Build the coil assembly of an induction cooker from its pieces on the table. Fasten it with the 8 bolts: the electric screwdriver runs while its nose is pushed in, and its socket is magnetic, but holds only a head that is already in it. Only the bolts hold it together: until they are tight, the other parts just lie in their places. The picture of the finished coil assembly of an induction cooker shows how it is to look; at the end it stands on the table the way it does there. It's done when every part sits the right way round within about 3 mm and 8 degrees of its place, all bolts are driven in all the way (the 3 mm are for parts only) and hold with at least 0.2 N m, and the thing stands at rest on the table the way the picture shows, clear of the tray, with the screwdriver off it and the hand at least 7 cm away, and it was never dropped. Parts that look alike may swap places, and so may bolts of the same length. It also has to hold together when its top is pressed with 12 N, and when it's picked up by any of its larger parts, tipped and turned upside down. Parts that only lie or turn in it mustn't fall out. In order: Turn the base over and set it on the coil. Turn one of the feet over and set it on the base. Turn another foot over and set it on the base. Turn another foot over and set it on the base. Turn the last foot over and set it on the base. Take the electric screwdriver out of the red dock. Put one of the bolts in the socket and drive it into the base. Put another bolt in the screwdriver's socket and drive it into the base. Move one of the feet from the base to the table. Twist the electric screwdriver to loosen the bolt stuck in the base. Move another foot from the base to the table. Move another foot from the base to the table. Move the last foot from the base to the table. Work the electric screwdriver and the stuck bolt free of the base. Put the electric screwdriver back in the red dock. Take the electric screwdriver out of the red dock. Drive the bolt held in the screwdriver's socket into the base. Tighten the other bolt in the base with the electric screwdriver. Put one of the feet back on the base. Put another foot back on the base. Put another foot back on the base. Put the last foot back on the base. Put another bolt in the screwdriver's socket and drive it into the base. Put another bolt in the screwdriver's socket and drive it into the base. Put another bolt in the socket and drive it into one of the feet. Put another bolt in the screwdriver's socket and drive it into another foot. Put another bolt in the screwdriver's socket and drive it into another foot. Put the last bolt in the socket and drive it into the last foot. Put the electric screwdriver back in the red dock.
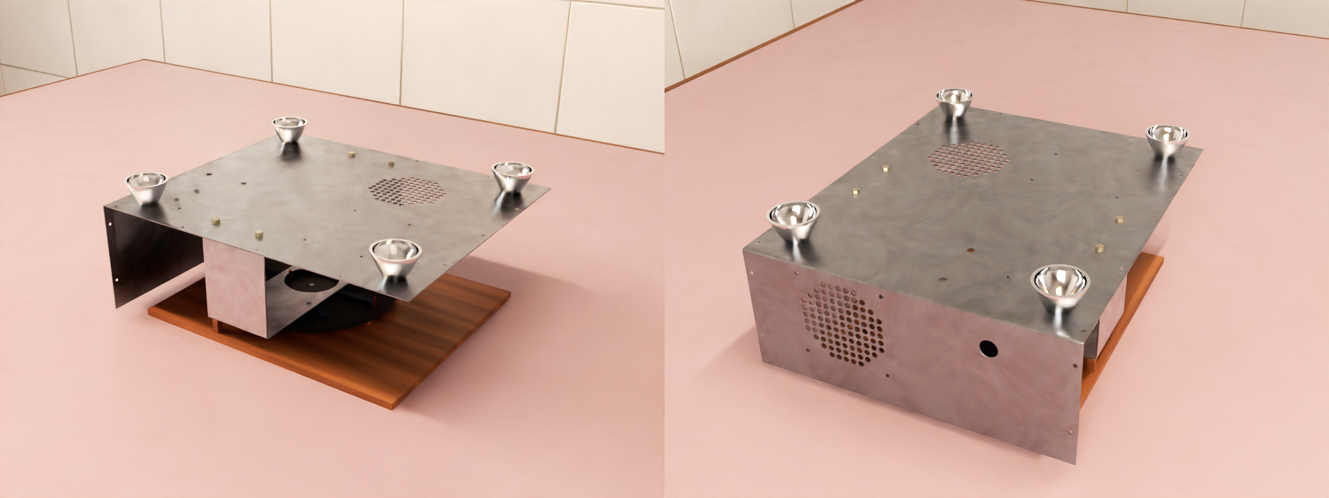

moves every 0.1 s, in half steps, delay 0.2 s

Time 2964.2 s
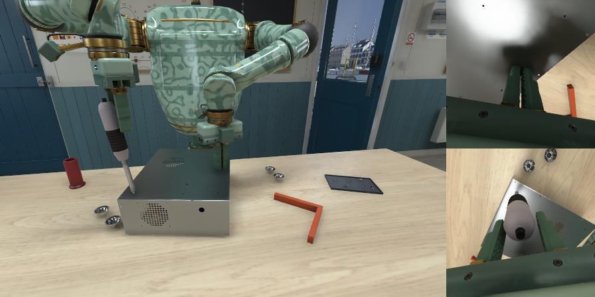C521 R450528353499600503436497577044e393466395 L499565380500600500589500546005e557482414

hold
hold
hold
hold
hold
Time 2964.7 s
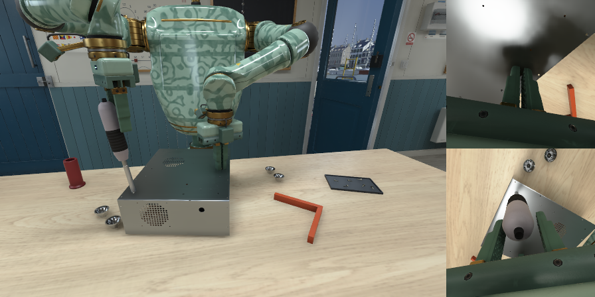C521 R450528353499600503436497577044e393466395 L499565380500600500589500546005e557482414

hold
hold
hold
hold
hold
